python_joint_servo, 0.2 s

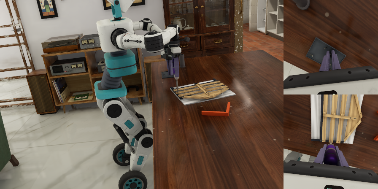R joints 98 72 -96 130 -86 91 62, 333 -291 142, -2 -2 -100, -7 -100 2, 35. L joints 86 30 -106 105 -98 73 -77, 414 109 15, 0 0 -100, 45 -89 0, 9. Torso joints 320. Base. Camera -128 -1794 663, 14 92 -37, 97 -20 -13
right.servo_j([1.717, 1.255, -1.674, 2.270, -1.498, 1.596, 1.086])
right.gripper.move(0.035)
left.servo_j([1.507, 0.530, -1.854, 1.825, -1.708, 1.282, -1.351])
left.gripper.move(0.009)
torso.move(0.320)
base.move(0.000, 0.000, 0.000)

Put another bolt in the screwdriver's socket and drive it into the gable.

right.servo_j([1.705, 1.093, -1.689, 2.120, -1.441, 1.681, 1.098])
right.gripper.move(0.000)
left.servo_j([1.506, 0.530, -1.856, 1.826, -1.709, 1.280, -1.358])
left.gripper.move(0.005)
